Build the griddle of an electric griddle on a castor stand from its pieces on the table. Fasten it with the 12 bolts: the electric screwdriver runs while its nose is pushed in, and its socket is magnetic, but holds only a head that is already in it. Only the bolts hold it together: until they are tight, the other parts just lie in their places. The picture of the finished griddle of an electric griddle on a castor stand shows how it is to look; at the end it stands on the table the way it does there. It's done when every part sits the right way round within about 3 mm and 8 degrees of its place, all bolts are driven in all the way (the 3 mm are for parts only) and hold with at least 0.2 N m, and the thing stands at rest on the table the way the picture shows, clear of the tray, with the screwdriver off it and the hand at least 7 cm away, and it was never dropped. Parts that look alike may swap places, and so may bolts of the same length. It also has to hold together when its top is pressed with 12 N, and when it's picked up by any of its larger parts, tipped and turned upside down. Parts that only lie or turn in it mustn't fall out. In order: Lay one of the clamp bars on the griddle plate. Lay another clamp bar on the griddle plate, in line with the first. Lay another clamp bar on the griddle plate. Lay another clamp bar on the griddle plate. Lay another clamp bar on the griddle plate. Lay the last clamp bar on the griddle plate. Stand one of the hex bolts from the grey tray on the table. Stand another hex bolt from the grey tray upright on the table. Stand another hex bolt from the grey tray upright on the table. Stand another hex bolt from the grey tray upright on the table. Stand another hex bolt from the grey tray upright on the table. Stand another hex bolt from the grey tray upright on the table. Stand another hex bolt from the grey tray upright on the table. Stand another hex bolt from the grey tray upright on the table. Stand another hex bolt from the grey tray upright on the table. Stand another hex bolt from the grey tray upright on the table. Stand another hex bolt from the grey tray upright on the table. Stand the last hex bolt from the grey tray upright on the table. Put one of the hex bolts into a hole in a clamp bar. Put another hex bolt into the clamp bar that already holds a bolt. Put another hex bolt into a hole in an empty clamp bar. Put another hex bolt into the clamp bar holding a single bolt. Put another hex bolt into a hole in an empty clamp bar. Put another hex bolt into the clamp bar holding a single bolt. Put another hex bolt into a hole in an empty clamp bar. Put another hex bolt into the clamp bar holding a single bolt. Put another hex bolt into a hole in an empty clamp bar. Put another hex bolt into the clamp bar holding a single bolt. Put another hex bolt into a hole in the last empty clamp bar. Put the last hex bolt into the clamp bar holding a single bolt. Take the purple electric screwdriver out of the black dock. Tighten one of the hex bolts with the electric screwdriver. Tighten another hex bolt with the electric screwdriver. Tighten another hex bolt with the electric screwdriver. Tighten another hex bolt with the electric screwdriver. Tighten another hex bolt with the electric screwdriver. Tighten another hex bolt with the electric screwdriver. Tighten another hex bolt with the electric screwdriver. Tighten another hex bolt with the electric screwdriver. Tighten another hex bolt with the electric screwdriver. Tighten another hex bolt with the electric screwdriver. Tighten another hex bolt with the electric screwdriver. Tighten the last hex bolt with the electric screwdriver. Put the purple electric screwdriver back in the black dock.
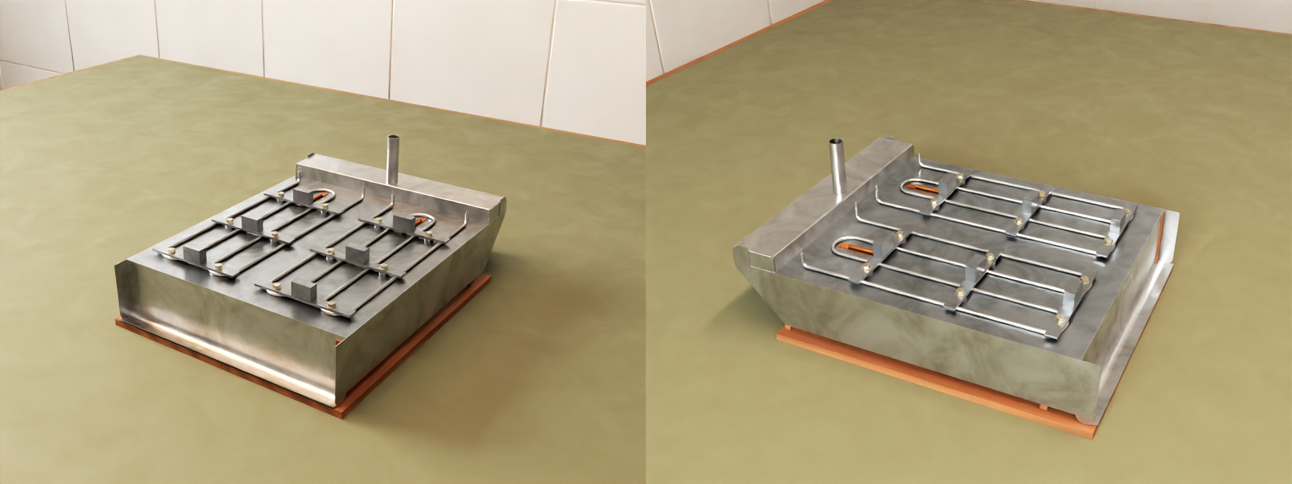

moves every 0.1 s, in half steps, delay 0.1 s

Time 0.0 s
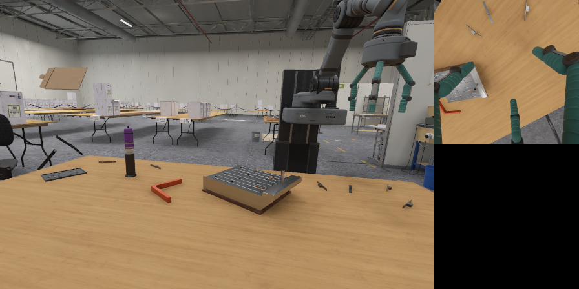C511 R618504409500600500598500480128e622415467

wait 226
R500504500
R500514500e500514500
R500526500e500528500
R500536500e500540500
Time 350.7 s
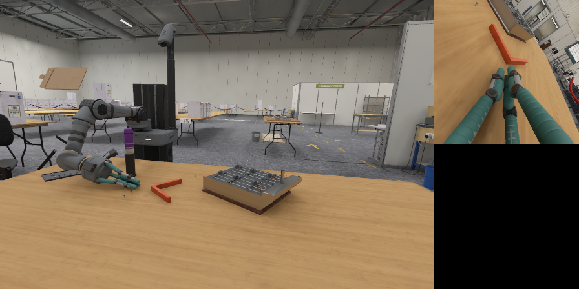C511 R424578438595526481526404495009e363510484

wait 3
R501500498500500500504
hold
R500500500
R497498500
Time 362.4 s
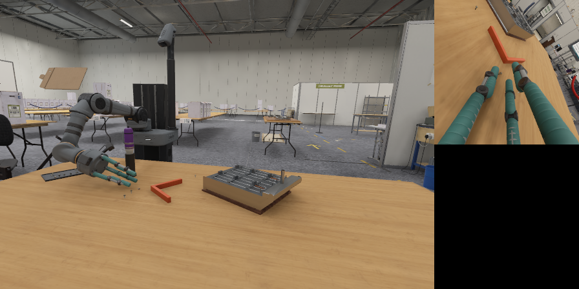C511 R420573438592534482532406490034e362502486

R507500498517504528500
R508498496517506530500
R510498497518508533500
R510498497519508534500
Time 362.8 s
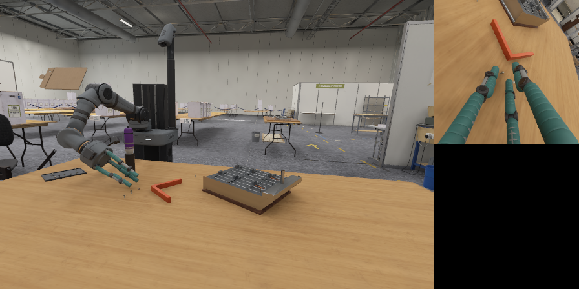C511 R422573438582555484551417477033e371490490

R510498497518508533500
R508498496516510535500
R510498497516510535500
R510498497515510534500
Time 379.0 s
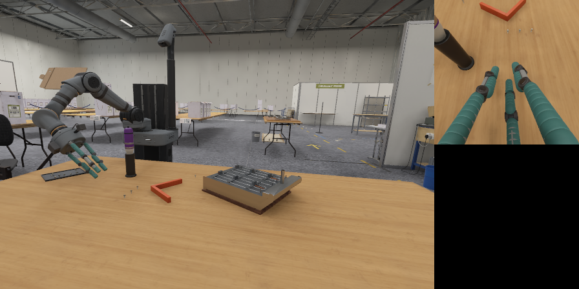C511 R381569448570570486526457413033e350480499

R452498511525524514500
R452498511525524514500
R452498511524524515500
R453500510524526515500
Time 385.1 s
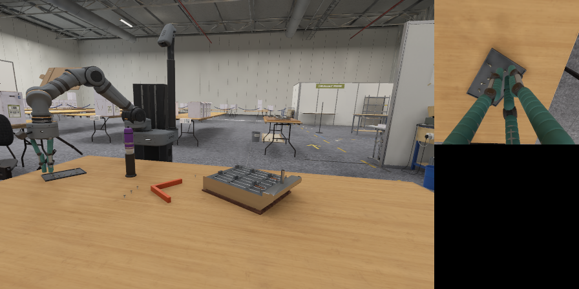C511 R321574462500600500417500444013e350473507

R500502500500498500500
R500506500498494503500
R499510502494490505500
R500512503494488505500
R500512500496490505500
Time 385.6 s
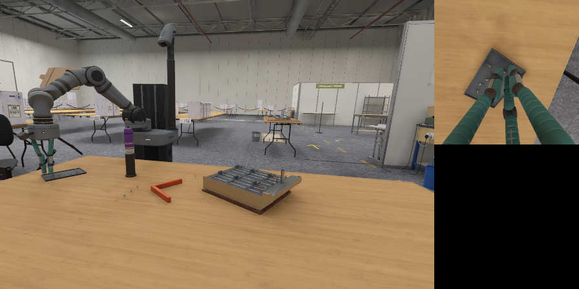C511 R321575463498600497420496440013e351472508

R498514499498496503500
R500514500
R500510500
hold
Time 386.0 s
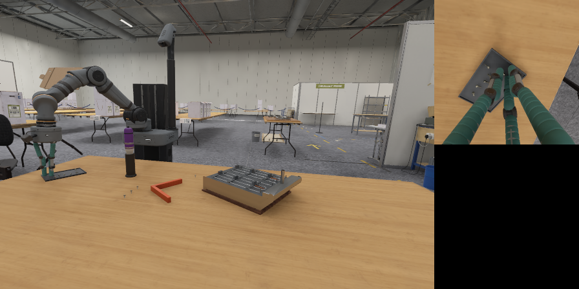C511 R321578463496600495422494437013e352473507

R500502500
hold
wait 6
R500502500500500500495
hold
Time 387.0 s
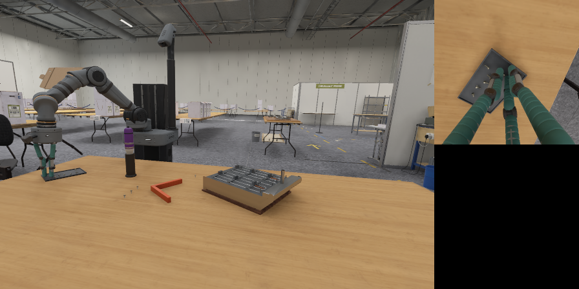C511 R321579463496600495422493437011e352473507

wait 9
R500500500
R500494500
R500488500
R498480499
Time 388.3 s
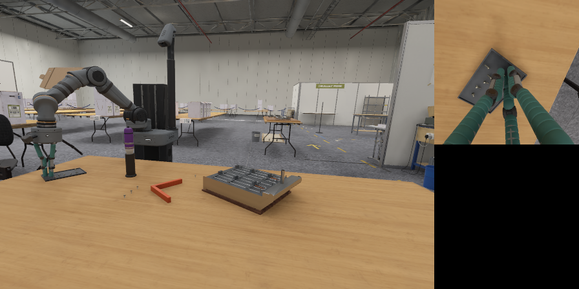C511 R321578463496600495422494437009e352473507

R498472499
R503468500501498498500
R507470498500496497500
R512480494499490494500
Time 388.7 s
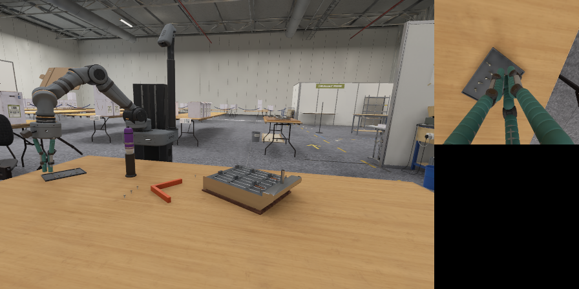C511 R321572462496600495423494437009e353470510

R520492490499484492500
R529498484498478489500
R539500482496474485500
R543500480495470484500
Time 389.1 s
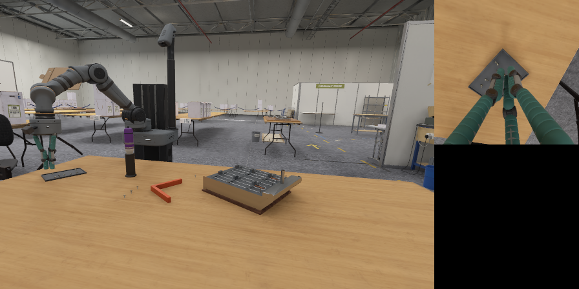C511 R327570460504600494432498427009e352470509

R543500480493468482500
R546500479493466482500
R546500479490466483500
R544500478488468483500
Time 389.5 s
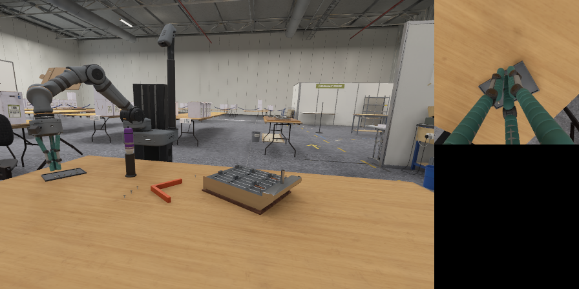C511 R336570455518598492453502412009e350471506

R543502480488470483500
R546502479488468483500
R544502478486468482500
R544500478485470484500
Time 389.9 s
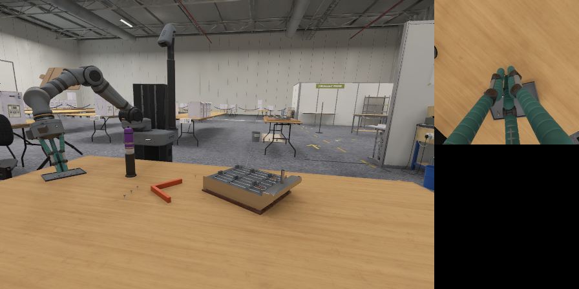C511 R346570450533594489476497403009e348474504

R544500478484470485500
R546500479482470484500
R546502479482472484500
R544500478480472483500
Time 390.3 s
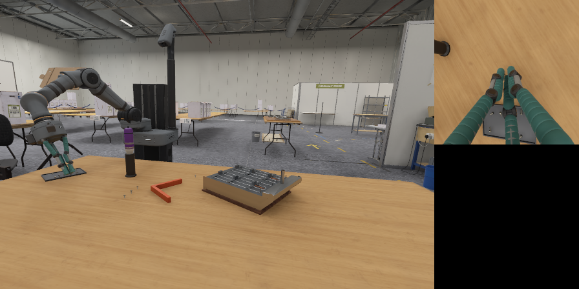C511 R356570446546588487498487401009e347477500

R545500476479472484500
R544500478479474484500
R546500479476474485500
R546502479476474485500
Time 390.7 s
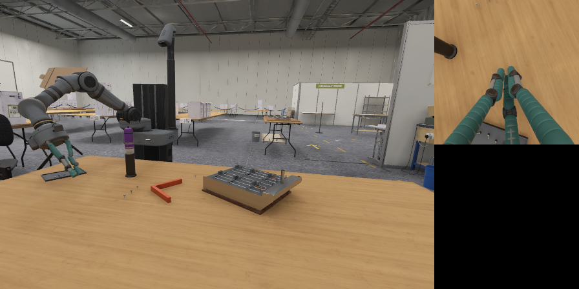C511 R366570441559580485516471406009e346482497

R546500479476474485500
R546500479475476486500
R544502478474478485500
R546502479474478485500
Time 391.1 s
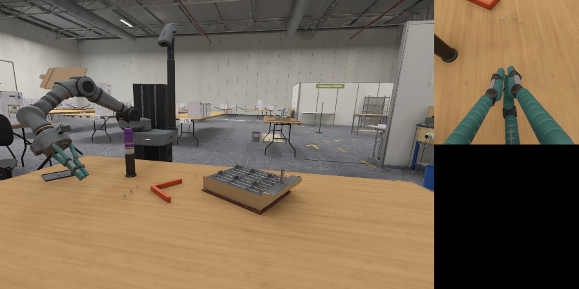C511 R375570436568571484528454416009e345486494

R544502478472478484500
R546500479471480486500
R546500479471482486500
R546500479471482486500
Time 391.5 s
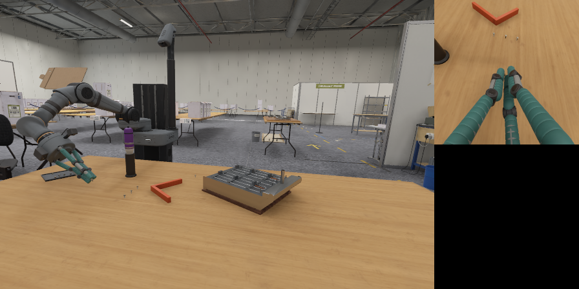C511 R386571431580558483535432435009e346495489

R544502478470482487500
R546504479468484486500
R547504480468484486500
R545502476468486486500
